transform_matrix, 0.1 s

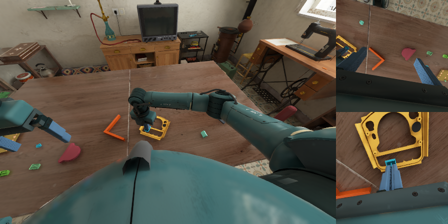R 435 33 61, -1 -2 -100, -52 -86 2, 2. L 289 284 300, 0 0 -100, 0 100 0, 110. Base. Camera 104 -15 570, 62 -12 -77, -20 -98 0
right matrix: 0.857 -0.516 -0.010 0.435 -0.516 -0.857 -0.015 0.033 -0.001 0.018 -1.000 0.061; gripper: 0.002
left matrix: -1.000 -0.004 -0.002 0.289 -0.004 1.000 0.001 0.284 0.002 0.001 -1.000 0.300; gripper: 0.110
base: 0.000 0.000 0.000

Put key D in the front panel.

right matrix: 0.857 -0.516 -0.006 0.435 -0.516 -0.856 -0.015 0.033 0.003 0.016 -1.000 0.052; gripper: 0.000
left matrix: -1.000 -0.004 -0.001 0.289 -0.004 1.000 0.001 0.284 0.001 0.001 -1.000 0.300
